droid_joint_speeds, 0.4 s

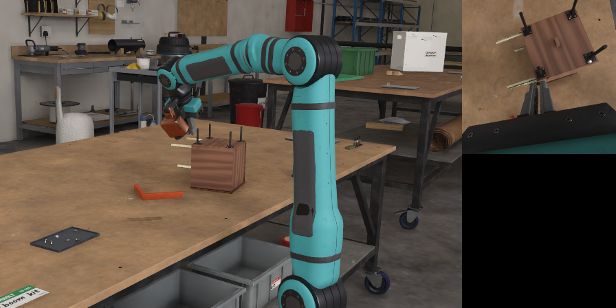R joints 16 0 102 -30 69 -104, 642 -275 204, 5 -50 -87, -99 -12 1, 6. Base. Camera -501 1337 555, 51 -83 -21, -85 -53 3

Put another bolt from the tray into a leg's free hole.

[0.03, 0.02, 0.05, -0.01, -0.07, 0.01, 1.00, 0.000, 0.000, 0.000]
